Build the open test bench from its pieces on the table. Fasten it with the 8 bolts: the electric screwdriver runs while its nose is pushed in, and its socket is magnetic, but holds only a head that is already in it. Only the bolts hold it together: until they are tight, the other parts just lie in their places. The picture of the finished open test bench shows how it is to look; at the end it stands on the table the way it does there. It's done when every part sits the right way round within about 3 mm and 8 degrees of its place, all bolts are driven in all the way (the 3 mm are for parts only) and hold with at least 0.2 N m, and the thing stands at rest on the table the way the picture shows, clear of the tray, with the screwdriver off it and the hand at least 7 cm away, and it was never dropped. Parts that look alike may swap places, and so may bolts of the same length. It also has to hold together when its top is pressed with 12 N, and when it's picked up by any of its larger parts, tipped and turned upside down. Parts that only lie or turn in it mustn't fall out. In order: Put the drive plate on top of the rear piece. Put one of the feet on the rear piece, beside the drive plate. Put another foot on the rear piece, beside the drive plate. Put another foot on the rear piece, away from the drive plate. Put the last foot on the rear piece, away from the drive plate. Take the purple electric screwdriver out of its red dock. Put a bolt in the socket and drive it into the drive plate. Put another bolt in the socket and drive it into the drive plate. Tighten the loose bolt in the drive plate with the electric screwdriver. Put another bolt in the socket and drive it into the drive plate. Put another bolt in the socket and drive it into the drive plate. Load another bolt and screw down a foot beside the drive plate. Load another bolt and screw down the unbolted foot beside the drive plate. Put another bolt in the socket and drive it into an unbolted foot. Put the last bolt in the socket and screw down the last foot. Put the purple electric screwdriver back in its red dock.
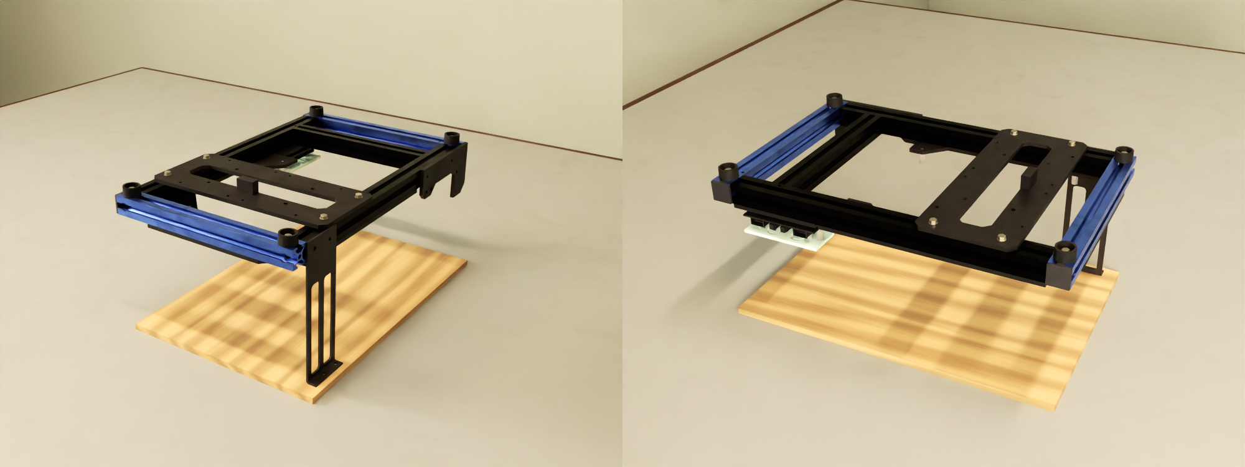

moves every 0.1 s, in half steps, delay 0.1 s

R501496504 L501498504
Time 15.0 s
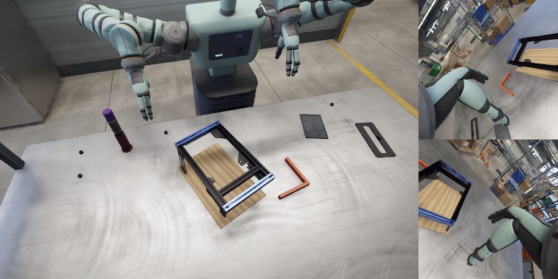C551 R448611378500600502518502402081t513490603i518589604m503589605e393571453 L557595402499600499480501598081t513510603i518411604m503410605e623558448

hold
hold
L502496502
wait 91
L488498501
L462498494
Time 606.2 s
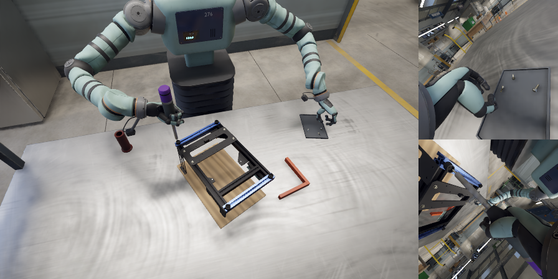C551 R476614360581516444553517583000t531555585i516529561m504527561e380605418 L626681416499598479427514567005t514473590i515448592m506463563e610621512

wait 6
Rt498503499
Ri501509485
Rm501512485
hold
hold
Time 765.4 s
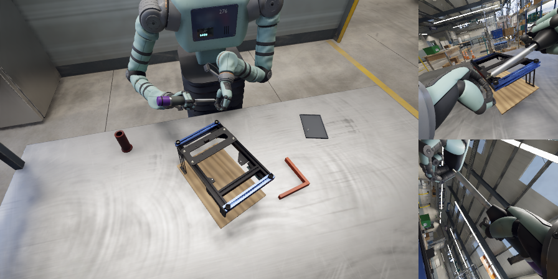C551 R479628385549513414546412513000t531555586i517529561m505527561e406648478 L504647407456581460456519588000t515465590i516457591m506463556e563656482

hold
hold
hold
Rt498504497
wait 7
Rt498503499i501509485
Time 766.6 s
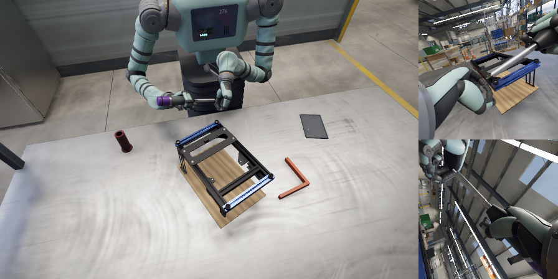C551 R479628385549513414546412513000t531555585i516529561m505527561e406648478 L504647407456581460456519588000t515465590i516457591m506463556e563656482

hold
hold
hold
hold
Ri502509485
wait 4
Rm499512486
hold
hold
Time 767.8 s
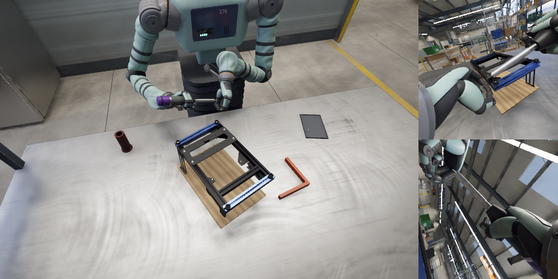C551 R479628385549513414546412513000t531555586i516529561m504527561e406648478 L504647407456581460456519588000t515465590i516457591m506463556e563656482

hold
Rm500512486
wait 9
Rm501512486
hold
hold
hold
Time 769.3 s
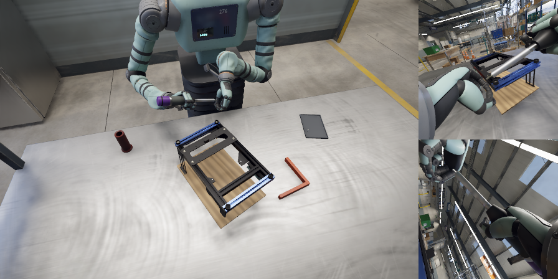C551 R479628385549513414546412513000t531555586i516529561m505527561e406648478 L504647407456581460456519588000t515465590i516457591m506463556e563656482

hold
hold
Rm499512486
Ri502509486
hold
hold
hold
hold
hold
Rt497503498
hold
hold
Ri502509485
hold
hold
hold
Rm500512485
hold
hold
hold
Rt498503499
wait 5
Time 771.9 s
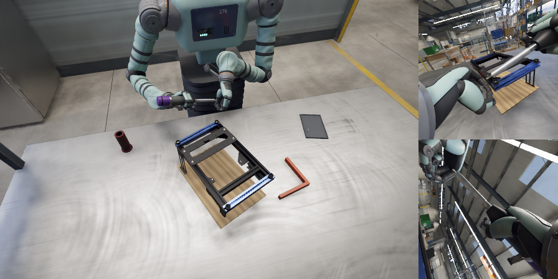C551 R479628385549513414546412513000t530555586i516529561m505527561e406648478 L504647407456581460456519588000t515465590i516457591m506463556e563656482

hold
hold
hold
Rt498503498
hold
hold
hold
hold
Rt499503498
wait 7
Rm501512485
hold
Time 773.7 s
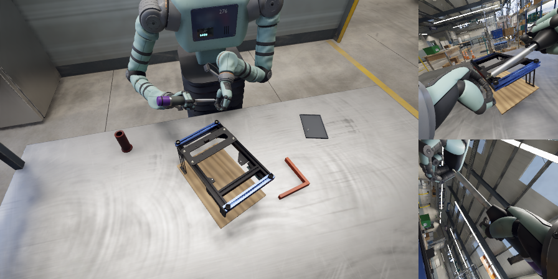C551 R479628385549513414546412513000t531555585i516529561m505527561e406648478 L504647407456581460456519588000t515465590i516457591m506463556e563656482

hold
hold
hold
R500494500t498503499m499512485 L511500504t500499499i500499500m500501501
R497490497500500502500 L526504505502498500500t500504500i499496501m500500502
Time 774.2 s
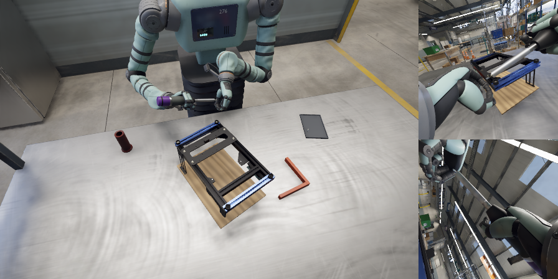C551 R479628385549513414546412513000t531555585i517529561m505527561e406648478 L504647407456581460456519588000t515465590i516457591m506463556e563656482

R501480487498500509500 L546512506505494497500t500507501i499492501
R513470475495500513500 L567518507509492494500t500508501i499492501m500500502e534502523
R532462462492498520500 L582522508511490493500m500499503e553498519
R553456453489498525500 L590524507511490493500m500501504
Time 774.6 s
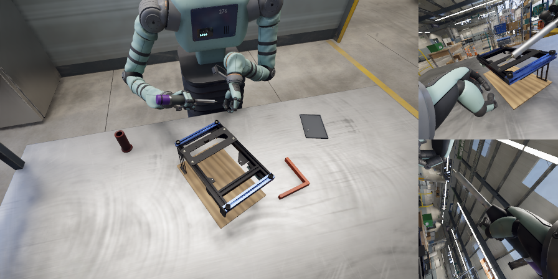C551 R479624381548513413550415515000t531555586i517529561m505527561e404647471 L514650408459583462453517587002t515471591i515450592m506463558e568656486

R566456446486496530500 L594528506511490493500t500501500e553494527
R568460446487496532500t497503498 L592526508511490493500
R568462446487496532500 L590526509513488493500e547490528
R570464445485496534500 L590526509513488493500
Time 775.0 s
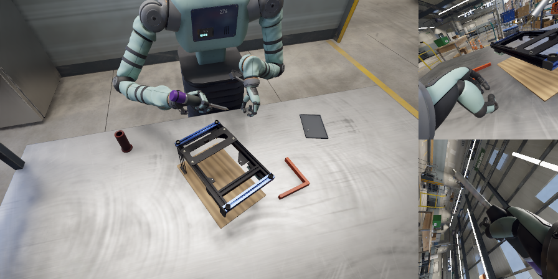C551 R494615367547514413568431525000t531555585i516529561m505527561e403639446 L536657409467588467446511584006t514474591i515448592m506464562e580655492

R571470443485496534500 L592528508511490493500
R571476441487496534500 L592528508511490493500e551482526
R570480439487496534500 L592528508511490495500
R570484439486496536500 L592526508513488495500
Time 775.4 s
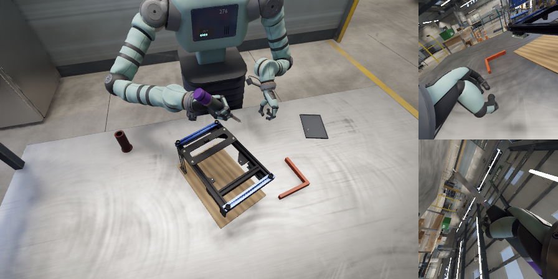C551 R510609353546515412581453534000t530555585i516529561m504527561e408621422 L557664410473592473440506580006t514474591i515448592m506464562e592651498

R571490441486496536500 L590526509513488495500e541478518
R569494442486496536500 L588526509511490495500
R571498441486496536500 L590526509511490495500
R570500439487498534500i501509485 L590526509513490495500
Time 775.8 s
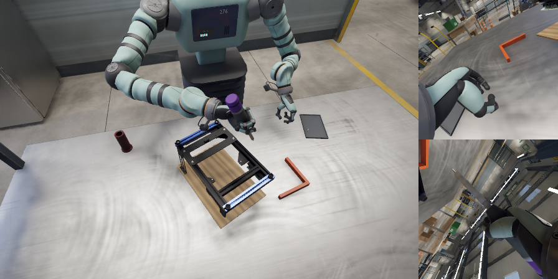C551 R525608339544515411589480541000t530555585i516529561m504527561e421602405 L577671412478595480434500575006t514474591i515448592m506464562e601646503

R571504441487498534500t498503499m500512486 L592526506513490495500e536474506
R571508443487496534500 L592526506511490495500
R561512452488498529500 L586524507511490495500
R545518463491498525500 L580522509511490495500
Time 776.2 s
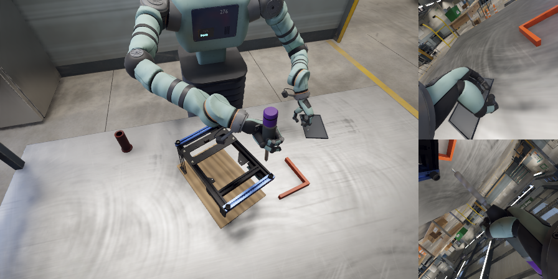C551 R541610325542515411590506544000t530555586i516529561m504527561e444588398 L598677413482598488429495570006t514474591i515448592m506464562e609640505

R526518478496500517500 L563518506509492496500
R510514492498500509500 L540510505505494497500
R502508500 L521502503
Ri502509485
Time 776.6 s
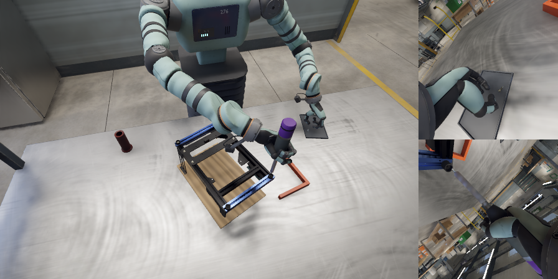C551 R547614320542516410588517544000t530555586i516529561m504527561e459586399 L610681414484598493425492566006t514474591i515448592m506464562e612637505

hold
hold
hold
hold
L496498501
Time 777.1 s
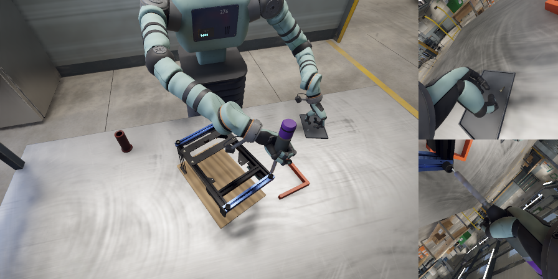C551 R547614320541516410588517544000t530555586i516529561m505527561e460587400 L611681414484599493425493566006t514474591i515448592m506464562e613637506

L494498499
L493500497
L493502495
L490502494
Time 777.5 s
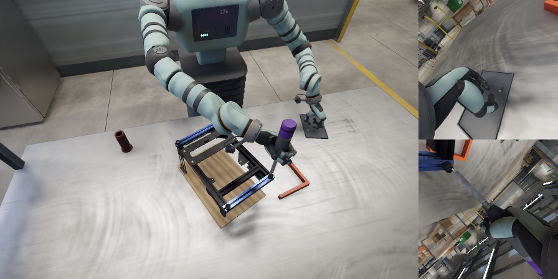C551 R547614320541516410588517544000t530555586i516529561m505527561e460587400 L610682413484599493425493566006t514474591i515448592m506464562e612638505

L490500494500500500500
L491502496
L491504496
Ri503509484 L493504495
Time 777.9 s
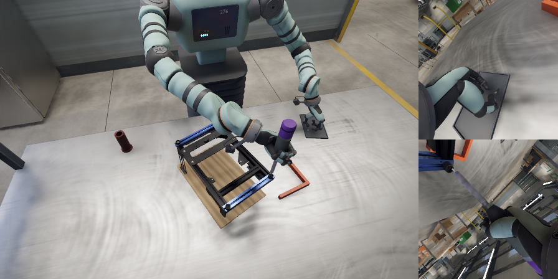C551 R547614320541516410588517544000t530555586i516529561m505527561e460587400 L608683412484598493425493566006t514474591i515448592m506464562e611639503

L495504497
L496504499
Rt498503498 L496504501
L498504500
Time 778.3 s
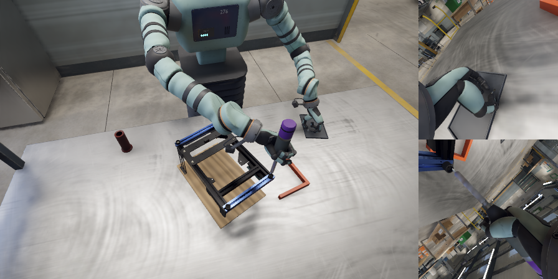C551 R547614320541516410588517544000t531555586i517529561m505527561e460587400 L608685411484598493425492566006t514474591i515448592m506464562e610640502

Le503496495
Ri502509485 L498496502
Li499499501
hold
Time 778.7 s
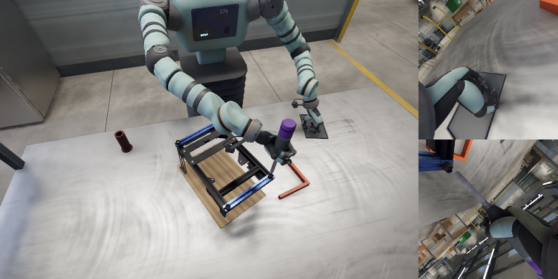C551 R547614320541516410588517544000t531555585i517529561m505527561e460587400 L608686411484599493425493566005t514474591i515448591m506464562e611639502

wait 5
Li499499501
Ri501509485
hold
Li499498501
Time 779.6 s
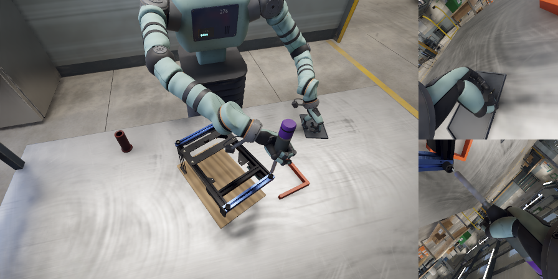C551 R547614320541516410588517544000t531555585i516529561m505527561e460587400 L608685411484598493425493566005t515474591i515448592m506464562e611639502

hold
Ri502509485 L496498501t500498500i500501501
L495498503t500498499i500502499
L493500504t500497499i500503499m500500498
L495500503m500500497
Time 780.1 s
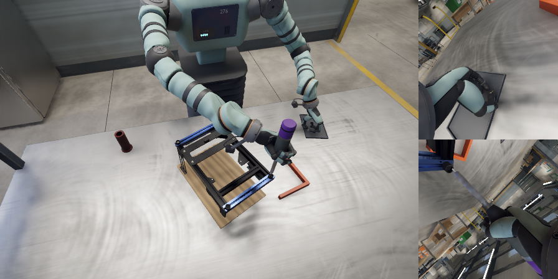C551 R547614320541516410588517544000t531555585i516529561m505527561e460587400 L607686411484599493425493566003t515472590i515449591m506464562e610639502

hold
Li500501500m500500497
Lt500499500i500501500
Li500501500m500500498
Lt500499500i500501500m500499499
hold
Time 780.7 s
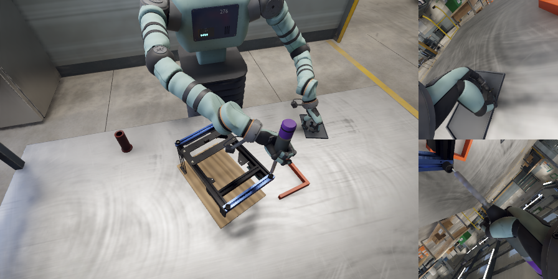C551 R547614320541516410588517544000t531555585i516529561m505527561e460587400 L607686411484598493425493566000t515470590i515452590m506464558e610639502

Lt500499499i500501500
hold
hold
Lt500499500m500500499
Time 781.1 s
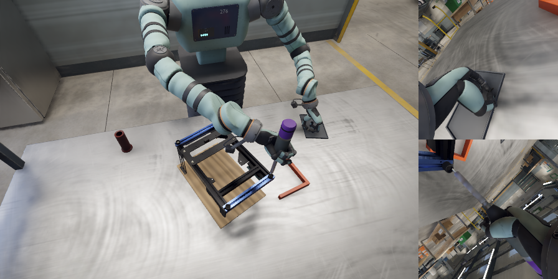C551 R547614320541516410588517544000t531555585i516529561m505527561e460587400 L607686411484598493425493566000t515469589i516452590m506463557e610639502

hold
Rm501512485
Li500501500
hold
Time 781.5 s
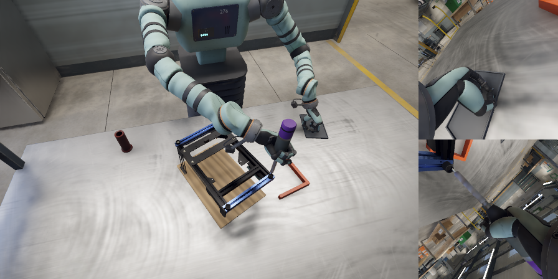C551 R547614320541516410588517544000t531555585i516529561m505527561e460587400 L607686411484598493425493566000t515469589i516452590m506463556e610639502

Lt500499500
hold
Rm500512486
L498498502500498500500i500501500
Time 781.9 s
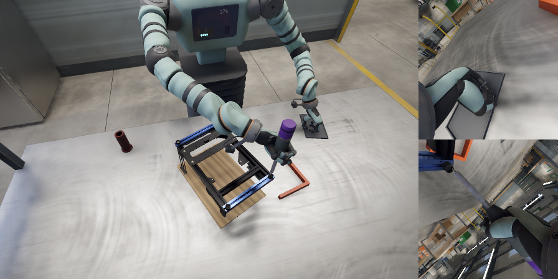C551 R547614320541516410588517544000t531555585i516529561m505527561e460587400 L607686411484598493425493566000t515469590i516453590m506463556e610639502

L499498504500492500500
Rm499512486 L499496506500486500500
L501496506500478500500t500498499
L503498505500472500500
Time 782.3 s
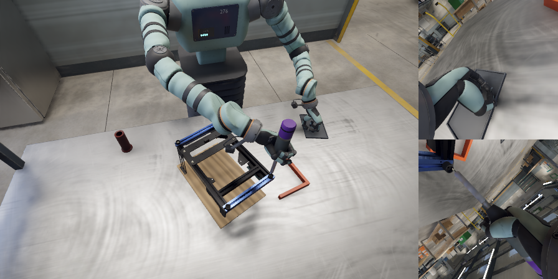C551 R547614320541516410588517544000t531555585i516529561m505527561e460587400 L607686411484598492421492561000t515469590i516453590m506463556e609640502

L504498507500466498500i500501500
L504498507500464498500
L504498507500464500500
L504498507502466500500
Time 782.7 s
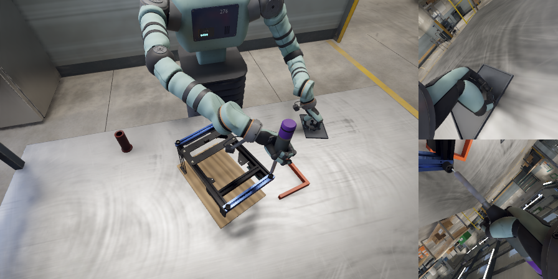C551 R547614320541516410588517544000t531555585i516529561m504527561e460587400 L608686412486598489410493543000t515468589i516453590m506463556e602645501

L504498507502466498500
L504498507500464498500
L504498507500464500500i500501500
L504498507502464500500
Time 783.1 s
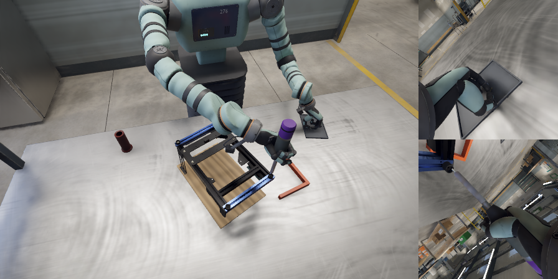C551 R547614320541516410588517544000t531555585i516529561m504527561e460587400 L609686413490598485401492515000t515468589i516453590m506463556e594650497

L504498507502464500500
L504498507500466498500e467510473
Rt498504498m501512486 L503498505500468498500
L503498505500470500500
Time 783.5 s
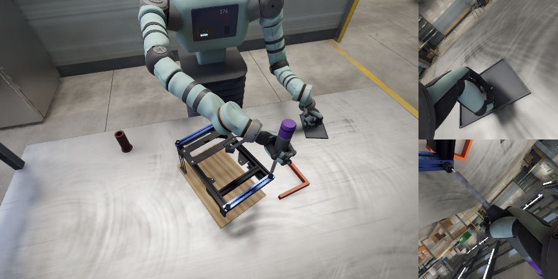C551 R547614320541516410588517544000t531555585i516529561m504527561e460587400 L611686414494598484401492488000t515468589i516454591m506463556e585653492

L501498506500478500500
L501498504500488498500t500499500
Lt500499500
Lt500501500i500499500
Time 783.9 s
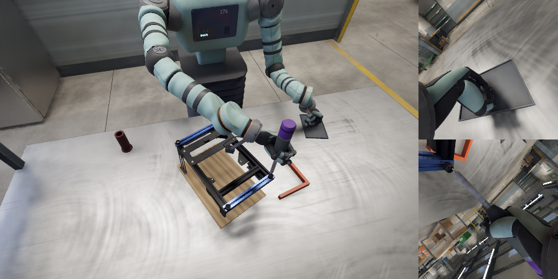C551 R547614320541516410588517544000t531555585i516529561m505527561e460587400 L612686415497598483404492472000t515468589i516454591m506463556e579655488

Rt498503498 Lt500502500i500498500
Rm499512486 Lt500503500i500497500
Lt500503500i499497500
Li499497501
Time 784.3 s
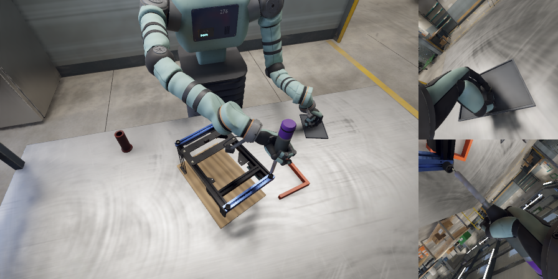C551 R547614320541516410588517544000t530555585i516529561m505527561e460587400 L612686415497598483404493471000t514470589i516453590m506463556e579655488

Rt498503499 Lt500501500i499497501
Ri502509486 L498492502
L498484502i499497501
L498476509m500500502
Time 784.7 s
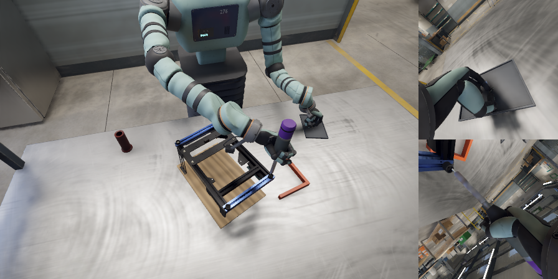C551 R547614320541516410588517544000t531555585i516529561m504527561e460587400 L612686415498598483404493471003t514472589i515450590m506463556e579655488

L493474522t500501501m500500504e492504508
L488478529m500500505
L492486520
Lm499500502
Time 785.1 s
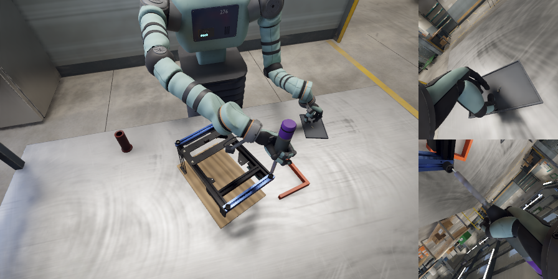C551 R547614320541516410588517544000t531555586i516529561m504527561e460587400 L611681418497598482404492472005t514473590i515448591m506463560e577656490

hold
Lm500500501
Rm501512486
Lm500500501
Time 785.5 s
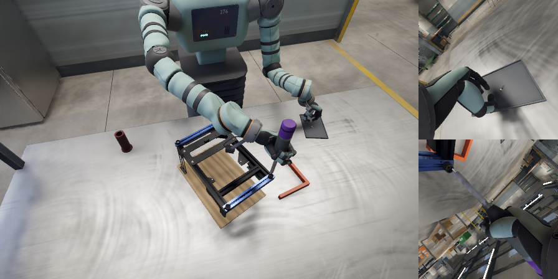C551 R547614320541516410588517544000t531555586i516529561m504527561e460587400 L610681419497598483404493471005t514473590i515448591m505463562e576656491

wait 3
Rt498503498i502509485
Rm499512485
hold
hold
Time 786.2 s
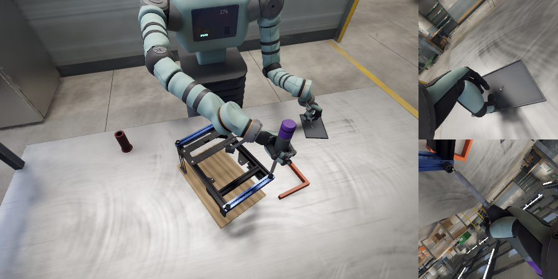C551 R547614320541516410588517544000t531555585i516529561m505527561e460587400 L610681419497598483404493471005t514473590i515448591m505463562e576656491

hold
hold
hold
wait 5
Rm500512486
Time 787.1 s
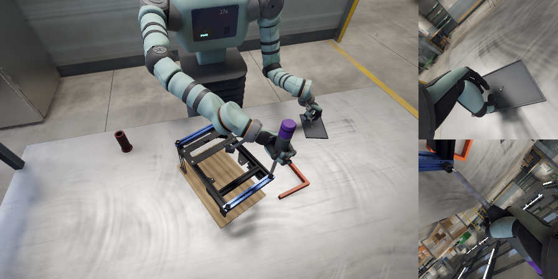C551 R547614320541516410588517544000t531555585i516529561m504527561e460587400 L610681419497598483404493471005t514473590i515448591m505463562e576656491

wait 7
Rm501512485
hold
hold
hold
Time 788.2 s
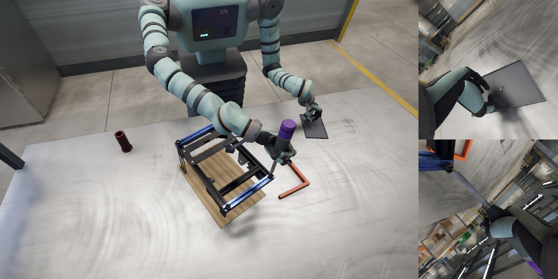C551 R547614320541516410588517544000t531555585i516529561m505527561e460587400 L610681419497598483404493471005t514473590i515448591m505463562e576656491

hold
hold
Rm499512486
hold
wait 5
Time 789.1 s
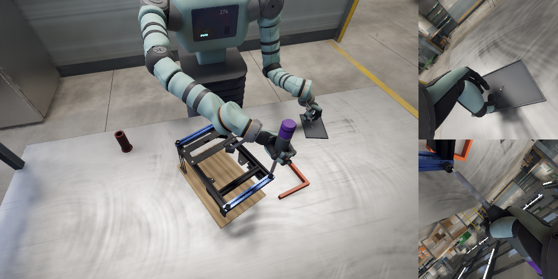C551 R547614320541516410588517544000t531555585i516529561m504527561e460587400 L610681419497598483404493471005t514473590i515448591m505463562e576656491

hold
Rt498502499
hold
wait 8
Rm501512485
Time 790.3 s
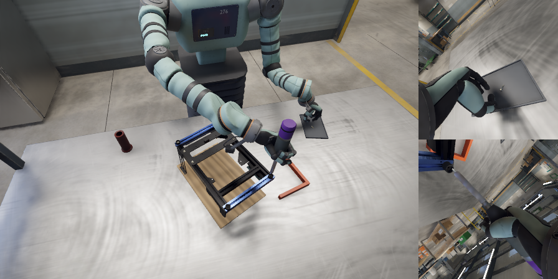C551 R547614320541516410588517544000t531555585i516529561m504527561e460587400 L610681419497598483404493471005t514473590i515448591m505463562e576656491

hold
hold
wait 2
Rt498503498m500512485
hold
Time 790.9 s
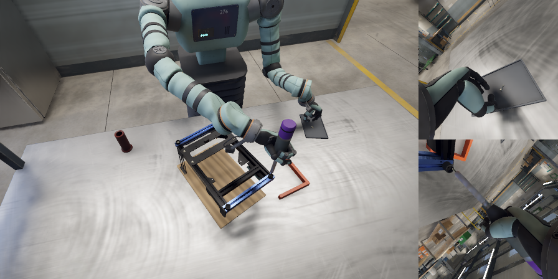C551 R547614320541516410588517544000t531555585i516529561m505527561e460587400 L610681419497598483404493471005t514473590i515448591m505463562e576656491

hold
Rt498503499m499512485
hold
hold
Ri502509484
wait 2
Rm500512486
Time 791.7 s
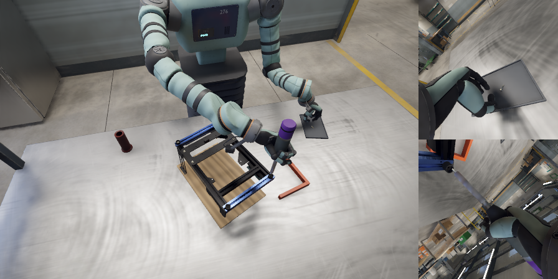C551 R547614320541516410588517544000t531555586i516529561m504527561e460587400 L610681419497598483404493471005t514473590i515448591m505463562e576656491

hold
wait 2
R497496503
R496498501
R498502498
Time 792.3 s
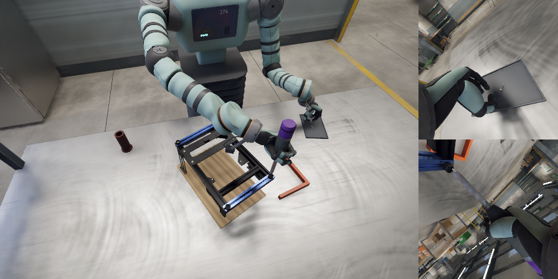C551 R547614320541516410588517544000t531555586i516529561m504527561e460587400 L610681419497598483404493471005t514473590i515448591m505463562e576656491

R498504500
R497504503
R497502503i502509485
R497500505
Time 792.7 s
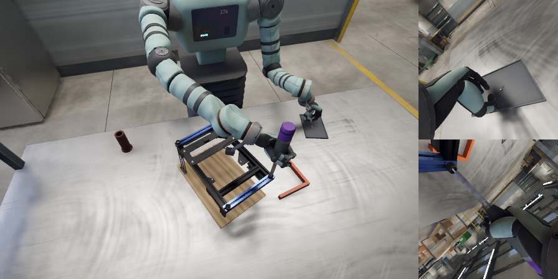C551 R547616319541516410588517544000t531555586i516529561m504527561e461588400 L610681419497598483404493471005t514473590i515448591m505463562e576656491

R497500505t498504498
hold
R497498505
hold
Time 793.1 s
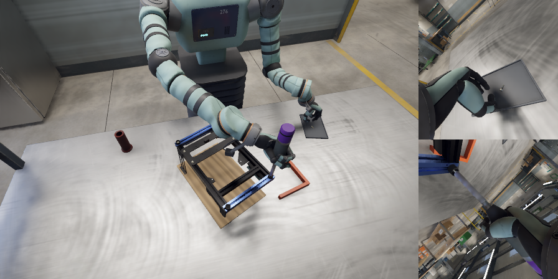C551 R547617319542516410588517544000t531555586i516529561m504527561e462589400 L610681419497598483404493471005t514473590i515448591m505463562e576656491

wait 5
Ri501509485
hold
Rm501512486
Ri502509485
hold
Rm500512486
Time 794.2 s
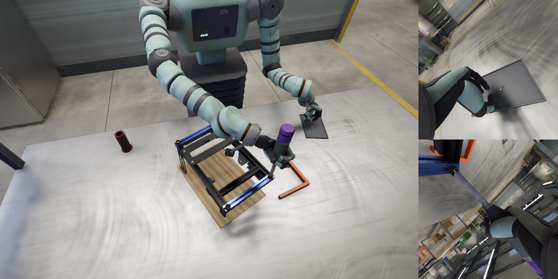C551 R547617319541516410588517544000t531555586i516529561m505527561e461589400 L610681419497598483404493471005t514473590i515448591m505463562e576656491

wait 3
R498494502
Rt498503498
R497492505
R497494507
